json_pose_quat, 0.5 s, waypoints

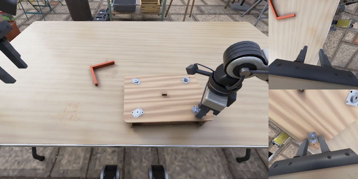R 315 -229 76, -2 -2 -100, 85 -53 -1, 36. L 329 289 244, 0 0 -100, -100 0 0, 41. Base. Head 0 52. Camera 115 0 446, 62 0 -79, 0 -100 0
{"right": {"position": [0.315, -0.229, 0.076], "rotation": [0.003, 0.873, 0.487, -0.011], "gripper": 0.036}, "left": {"position": [0.329, 0.289, 0.244], "rotation": [0.001, 0.708, -0.706, 0.002], "gripper": 0.041}, "base": [0.000, 0.000, 0.000], "head": [0.000, 0.907]}

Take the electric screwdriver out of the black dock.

{"right": {"position": [0.315, -0.229, 0.108]}, "left": {"position": [0.330, 0.289, 0.245]}, "head": [-0.002, 0.907]}
